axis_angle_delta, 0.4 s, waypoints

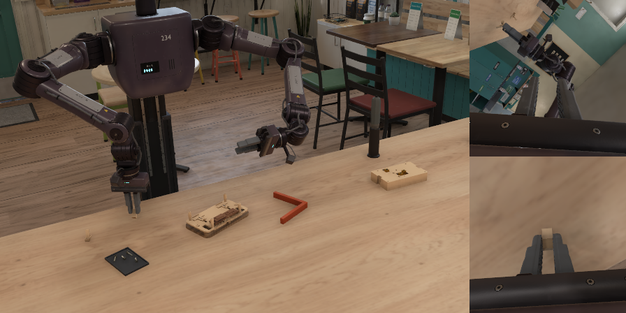R 416 -214 807, 0 1 -100, -55 -84 -1, 13. L 475 139 960, 0 -100 -2, 56 -2 83, 23. Base. Camera 1965 -524 1662, -84 36 -41, 42 91 -5

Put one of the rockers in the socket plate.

right position: 1.3 4.2 6.0; rotation: 0.77 0.09 -0.64 18.2; gripper: 0.0
left position: 0.0 -1.8 -0.5; rotation: 0.32 0.94 0.10 23.6
base: 0.0 0.0 0.0
